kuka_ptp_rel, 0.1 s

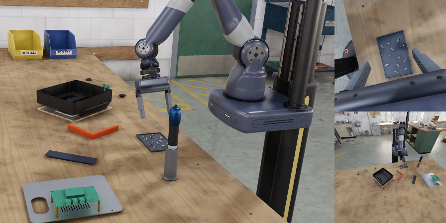R joints 13 42 105 31 47 51, 414 4 110, -7 40 -91, 100 5 -5, 92. Torso joints 528. Base. Camera 1024 1420 664, -39 -86 -33, -92 39 8

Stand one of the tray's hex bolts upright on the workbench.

PTP_REL {A1 1.63, A2 2.17, A3 -1.05, A4 2.04, A5 2.70, A6 -4.14}
GRIP(84.0)
